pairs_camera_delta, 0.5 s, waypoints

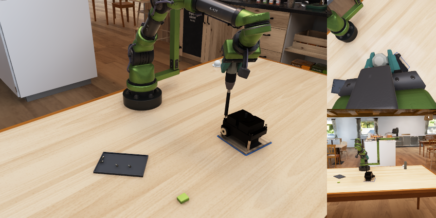R 212 -132 869, -6 33 94, 100 -4 7, 35. Camera 553, 0 -88 -48

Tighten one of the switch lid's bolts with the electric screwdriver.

position x=+1 y=+2 z=+2 rotation rx=-0.2 ry=+0.2 rz=-0.2 grip=-35
